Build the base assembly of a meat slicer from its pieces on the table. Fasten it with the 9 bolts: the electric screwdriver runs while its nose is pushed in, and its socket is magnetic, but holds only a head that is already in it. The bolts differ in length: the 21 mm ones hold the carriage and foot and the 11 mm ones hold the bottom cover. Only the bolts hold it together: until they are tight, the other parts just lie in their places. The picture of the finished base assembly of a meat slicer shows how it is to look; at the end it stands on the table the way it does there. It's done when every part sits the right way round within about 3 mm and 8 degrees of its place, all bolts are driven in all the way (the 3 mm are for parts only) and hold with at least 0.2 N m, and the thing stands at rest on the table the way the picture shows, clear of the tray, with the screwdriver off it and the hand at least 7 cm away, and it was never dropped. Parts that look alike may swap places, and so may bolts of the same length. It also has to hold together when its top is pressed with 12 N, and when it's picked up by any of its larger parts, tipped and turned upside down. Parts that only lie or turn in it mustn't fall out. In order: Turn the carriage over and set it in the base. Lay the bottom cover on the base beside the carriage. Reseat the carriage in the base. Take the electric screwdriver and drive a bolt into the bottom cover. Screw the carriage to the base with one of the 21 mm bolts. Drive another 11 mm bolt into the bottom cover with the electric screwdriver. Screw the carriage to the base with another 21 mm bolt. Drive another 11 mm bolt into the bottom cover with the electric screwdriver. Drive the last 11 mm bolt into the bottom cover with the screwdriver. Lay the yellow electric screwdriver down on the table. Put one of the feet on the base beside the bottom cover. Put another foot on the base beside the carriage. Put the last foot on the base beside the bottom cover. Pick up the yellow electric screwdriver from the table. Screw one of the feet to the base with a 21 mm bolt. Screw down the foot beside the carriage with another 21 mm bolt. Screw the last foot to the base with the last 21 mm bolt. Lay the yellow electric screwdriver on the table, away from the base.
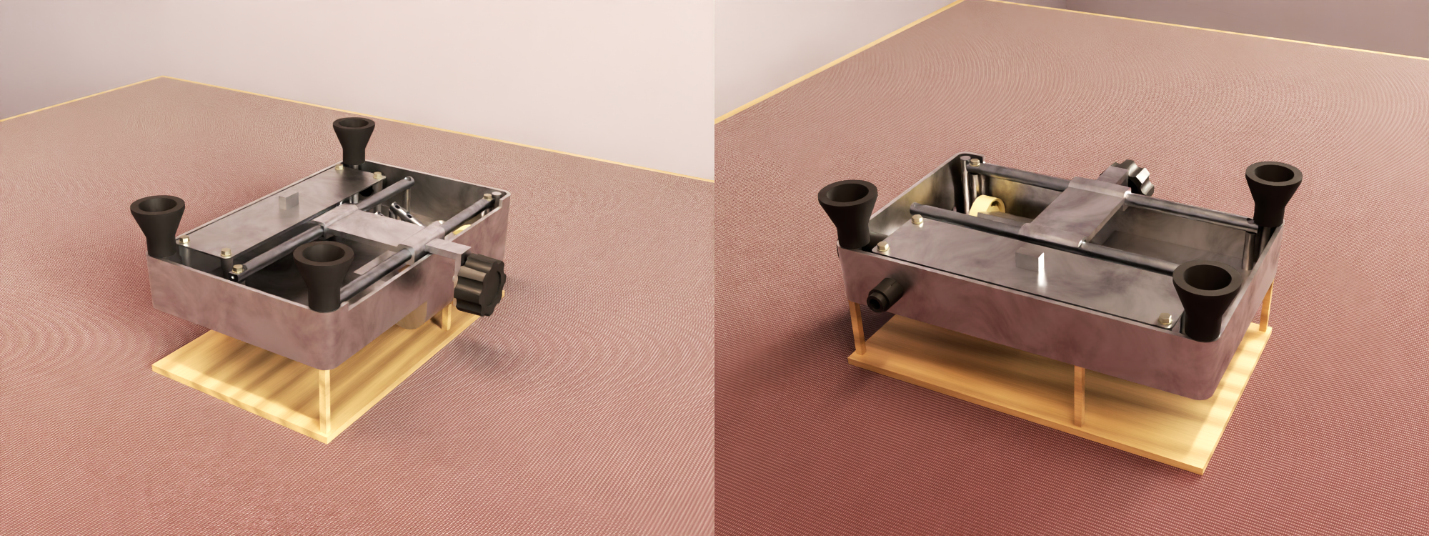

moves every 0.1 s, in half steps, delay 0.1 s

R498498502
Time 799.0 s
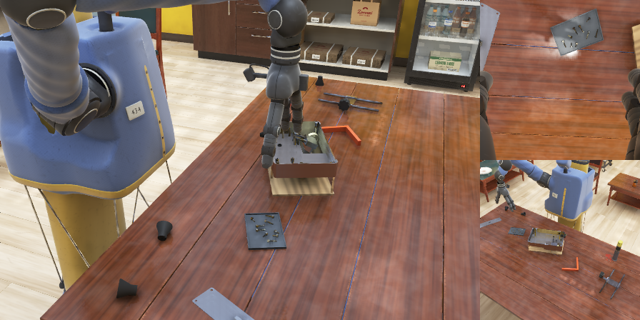C529 R522614478500600500535500594152t500408677i515590678m485590678e424526429

hold
hold
hold
R500496504
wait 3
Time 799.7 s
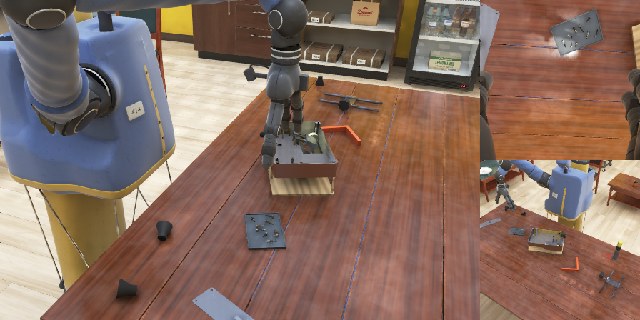C529 R522614478500600501535500594152t500408677i515590678m485590678e424526429

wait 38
R498498502
hold
Re504496490
R498498504
Re506488488
hold
Re506486486
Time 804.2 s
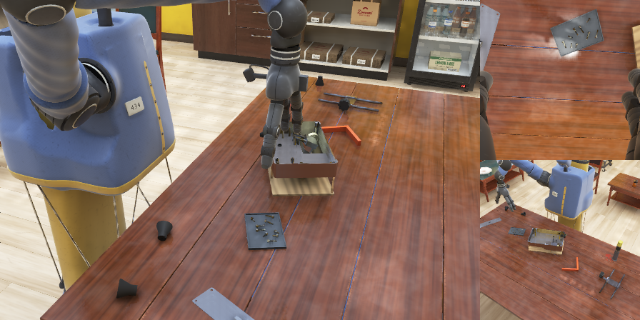C529 R522614478500600500535500594152t500408677i515590678m485590678e425524428

Re508486484
Re508480484
Re508486484
R500500502e508486484
Re508482484
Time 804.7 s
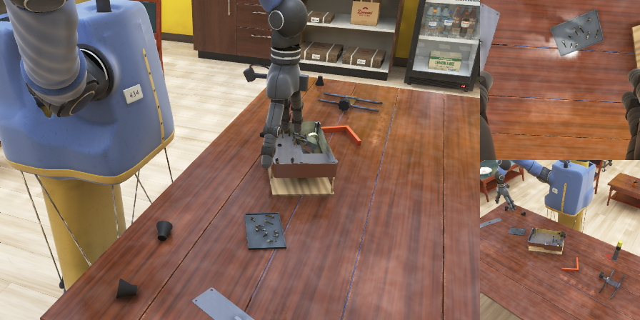C529 R522615478500600500535500594152t500408677i515590678m485590678e427519425

Re508482484
Re508482484
Re508480486
Re510480486
R498498504e510480486
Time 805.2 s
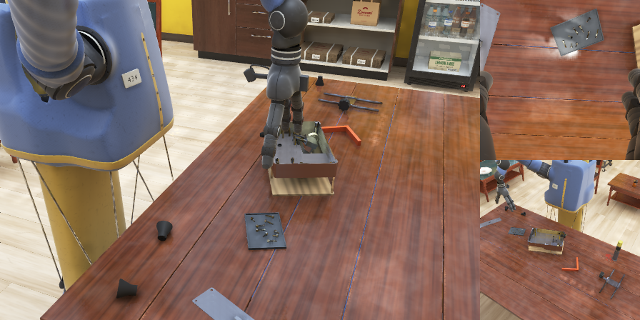C529 R522615478500600500536500593152t500408677i515590678m485590678e429512422

Re510480486
Re510482486
Re510482486
Re508482488
Re508484488
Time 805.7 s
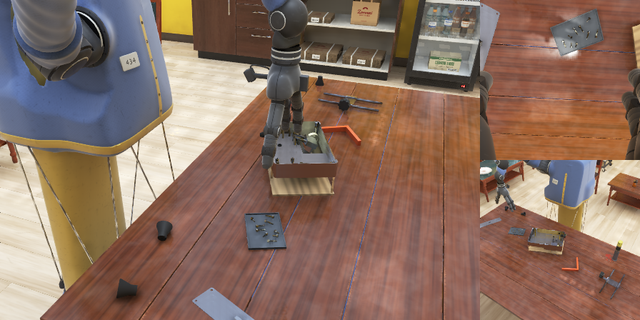C529 R522615478500600500535500594152t500408677i515590678m485590678e433506420

Re508486488
Re508486490
R498496504
Re506490492
R498494502
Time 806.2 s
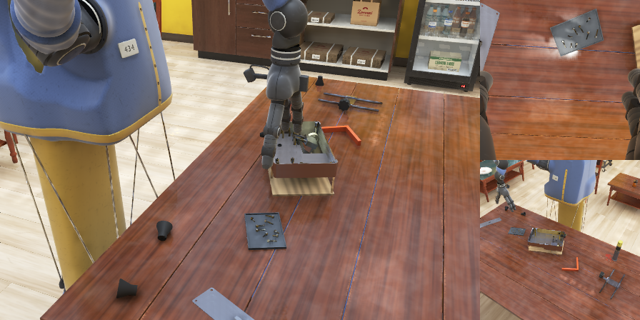C529 R522615479500600500535500594152t500408677i515590678m485590678e435501418

Re506488492
hold
hold
Re502500494
hold
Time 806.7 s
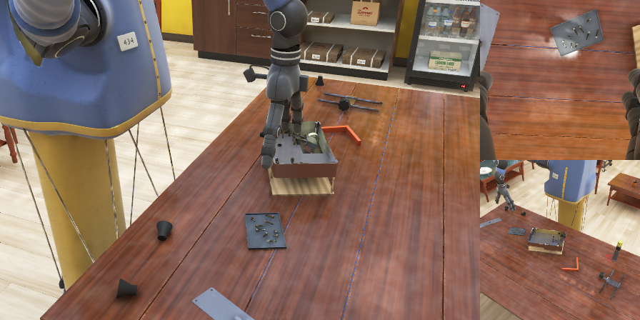C529 R522615478500600500535500594152t500408677i515590678m485590678e437498417

hold
hold
hold
hold
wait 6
Re504498494
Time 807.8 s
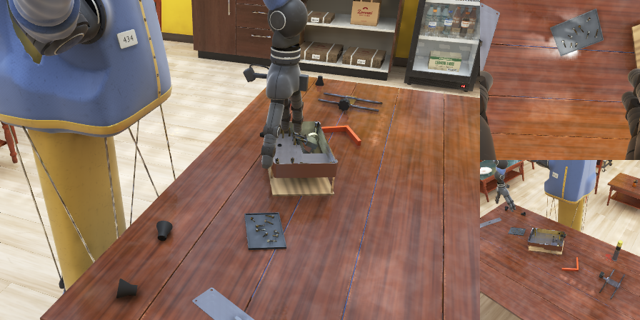C529 R522614478500600501535500594152t500408677i515590678m485590678e437497417

hold
Re506494494
R498502502e508494494
hold
Re508490492
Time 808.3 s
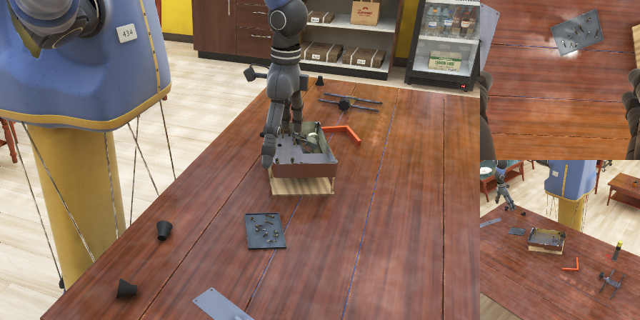C529 R522614478500600500535500594152t500408677i515590678m485590678e439495417

Re510486492
Re512482490
Re512488492
Re510486492
Re512486492
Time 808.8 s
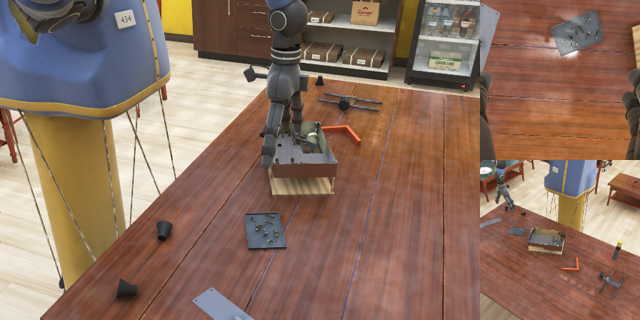C529 R522615478500600500535500594152t500408677i515590678m485590678e442490416

Re512484492
R498498504e512484494
Re512484494
Re512484494
Re512484492
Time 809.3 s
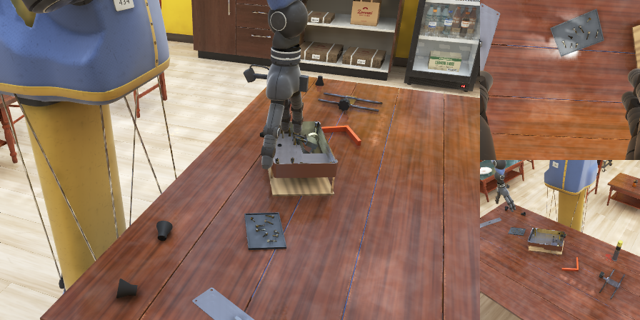C529 R522615478500600500535500594152t500408677i515590678m485590678e446485415

Re512484494
Re512484494
Re512486494
Re510488494
Re508488496
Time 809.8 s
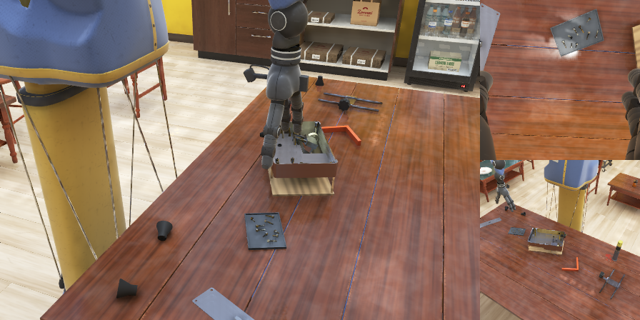C529 R522615478500600501535500593152t500408677i515590678m485590678e450479414

Re508488496
hold
R500494502e506490496
hold
Re508490496
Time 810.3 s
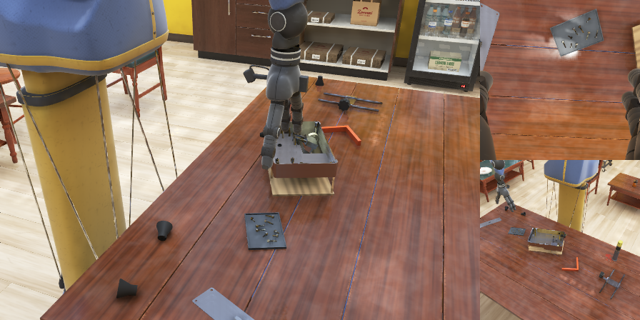C529 R522615478500600501535500594152t500408677i515590678m485590678e453476414

hold
Re504494496
hold
hold
R496498504
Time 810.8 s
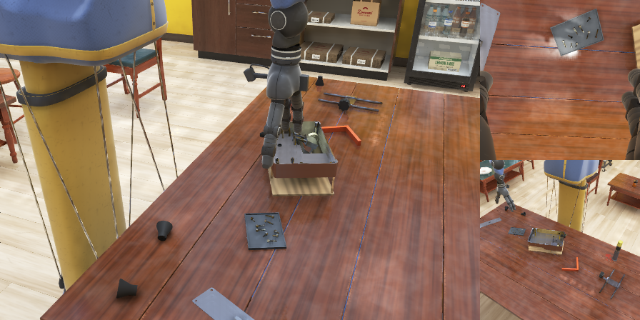C529 R522614478500600500535500594152t500408677i515590678m485590678e454473414

hold
hold
hold
hold
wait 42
B500502500
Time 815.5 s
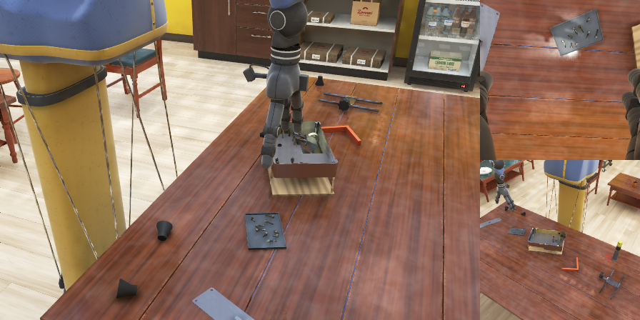C529 R522614478500600501535500594152t500408677i515590678m485590678e454473414

B500506500
B500511500
B500516500
B500521500
B500526500
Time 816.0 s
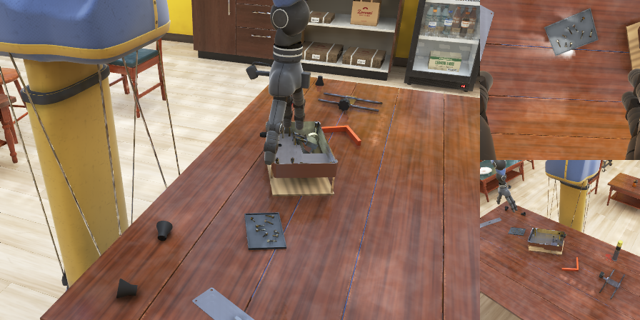C529 R524614484500600501535499594152t500408677i515590678m485590678e456473418

B500531500
B500535500
B500540501
B500544501
B500548500
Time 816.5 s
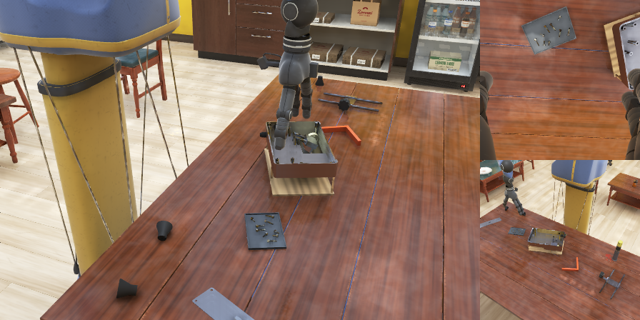C529 R531614501500600501535499594152t500408677i515590678m485590678e463473434

B500552500
B500556501
B500560501
B500563500
B500565500
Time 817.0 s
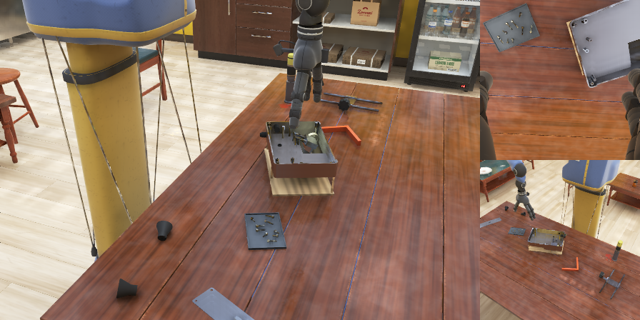C529 R541614529500600501535499594152t500408677i515590678m485590678e473473461

B500567501
B500569501
B500571501
B500573501
B500574500
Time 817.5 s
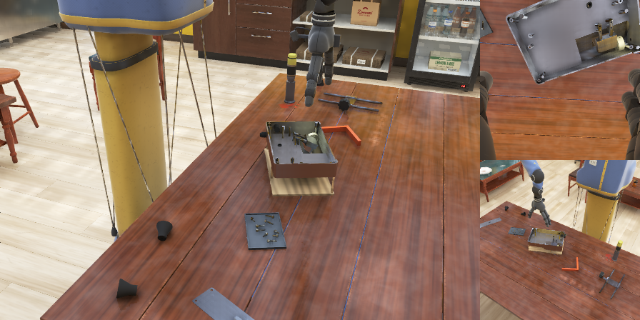C529 R555614564500600501535499594152t500408677i515590678m485590678e487473496

B500575500
B499575501
B499575501
B500575501
B500575501
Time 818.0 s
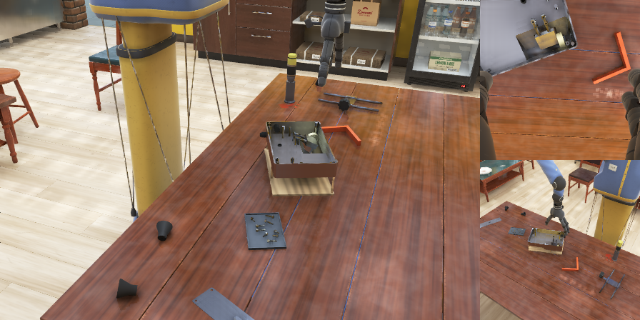C529 R569614603500600500535500594152t500408677i515590678m485590678e501473534

B500574500
B500572500
B500571501
B500569501
B500566500
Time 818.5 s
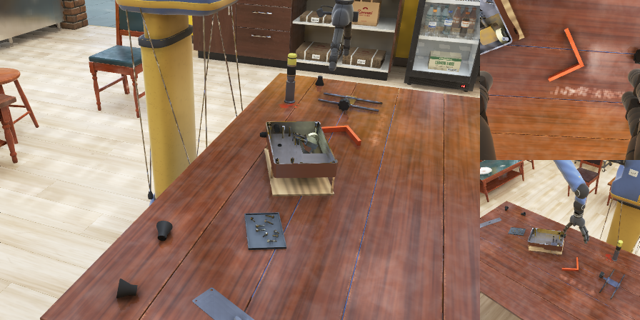C529 R584614640500600500535500594152t500408677i515590678m485590678e515473571

B500564500
B500561501
B500558501
B500555500
B500551500
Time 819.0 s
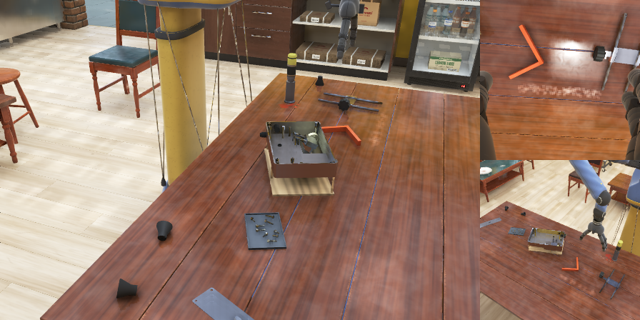C529 R596614671500600500534500594152t500408677i515590678m485590678e527473603

B500547501
B500543501
B500538500
B500534500
B500529500
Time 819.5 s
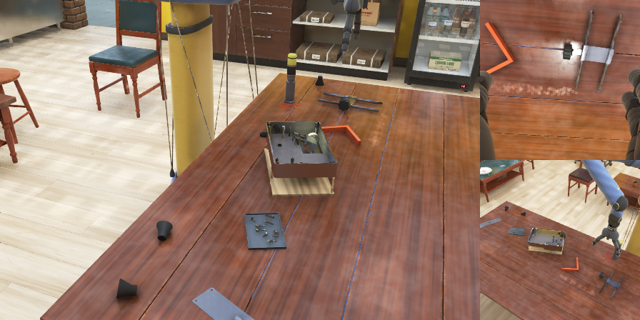C529 R604614693500600500534500594152t500408677i515590678m485590678e536473626

B500524500
B500520500
B500515500
B500509500
B500504500
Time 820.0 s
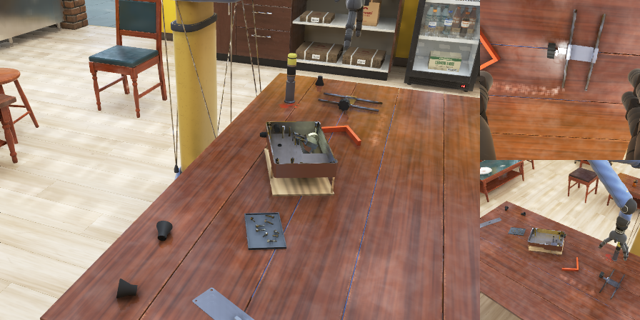C529 R608614704500600500534500594152t500408677i515590678m485590678e541473638

hold
hold
hold
hold
hold
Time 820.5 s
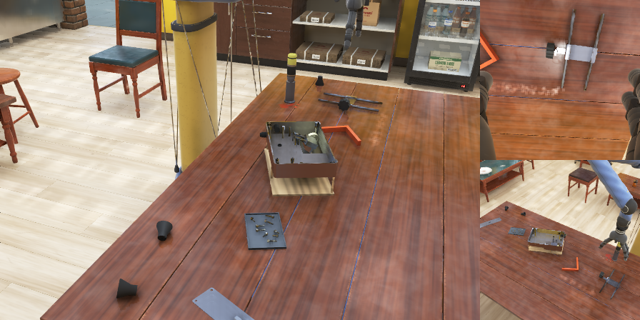C529 R608614704500600501534499594152t500408677i515590678m485590678e541473639

hold
hold
hold
hold
hold
